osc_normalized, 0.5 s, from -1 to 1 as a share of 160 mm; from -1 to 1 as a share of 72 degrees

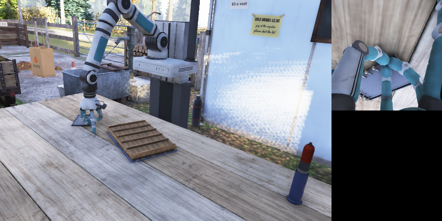R 564 16 770, 0 0 -100, 72 -69 0, 2, tips 0 -7 132, 101 -33 138, 6 6 134, -7 8 134, -102 -33 138. Base. Camera 1206 1059 1293, -72 -60 -34, -65 75 5

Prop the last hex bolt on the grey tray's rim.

[-0.001, 0.003, -0.025, 0.000, 0.000, 0.000, 1.00, 0.000, 0.000, 0.000, 0.000, 0.000, 0.000, 0.000, 0.000, 0.000, 0.000, 0.000, 0.000, 0.000, 0.000, 0.000, 0.000, 0.000, 0.000]
